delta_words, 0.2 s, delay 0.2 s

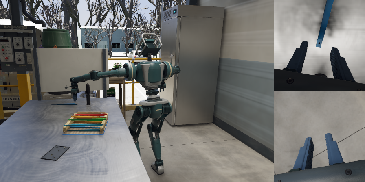R 352 617 2688, 6 90 43, 99 -1 -12, 24. L -641 567 2028, 1 100 0, 0 0 100, 42. Base. Camera 1387, 0 22 97, 100 -1 0

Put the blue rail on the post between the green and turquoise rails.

R right 0 L down 22 tipaway 0 B500500500
